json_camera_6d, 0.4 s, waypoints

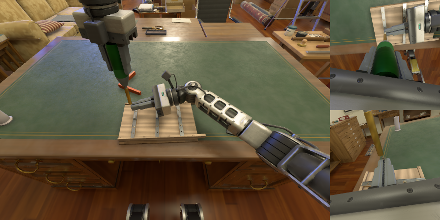R -107 -13 482, -97 24 2, -17 -75 64, 2. L -119 -112 355, 1 65 76, 95 23 -21, 37. Base. Head 0 50. Camera 465, 0 -64 -77
{"right": {"position": [-0.107, -0.013, 0.482], "rotation": [-0.163, -0.615, -0.772, -0.173, -0.752, 0.636], "gripper": 0.002}, "left": {"position": [-0.119, -0.112, 0.355], "rotation": [0.311, -0.725, 0.614, 0.950, 0.233, -0.207], "gripper": 0.037}, "base": [0.000, 0.000, 0.000], "head": [-0.002, 0.872]}

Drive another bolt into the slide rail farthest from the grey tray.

{"right": {"position": [-0.107, -0.013, 0.481], "rotation": [-0.163, -0.614, -0.772, -0.173, -0.753, 0.635], "gripper": 0.000}, "left": {"position": [-0.119, -0.111, 0.360], "rotation": [0.394, -0.707, 0.588, 0.919, 0.298, -0.257], "gripper": 0.000}, "base": [0.000, 0.000, 0.000], "head": [-0.001, 0.872]}
